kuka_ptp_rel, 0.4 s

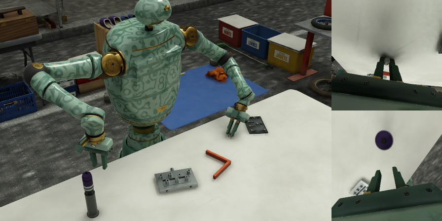R joints 36 105 -44 118 118 -83 -74, 327 -489 194, 0 0 -100, -90 -44 0, 32. L joints 21 56 -39 102 105 -64 -47, 405 228 16, 11 -64 -77, 99 16 0, 15. Torso joints 315. Base. Camera 1303 -1056 1132, -62 58 -54, 69 72 -1

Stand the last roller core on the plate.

L: PTP_REL {A1 0.69, A2 1.08, A3 0.06, A4 1.97, A5 0.24, A6 -0.52, A7 2.09}
L: GRIP(0.2)
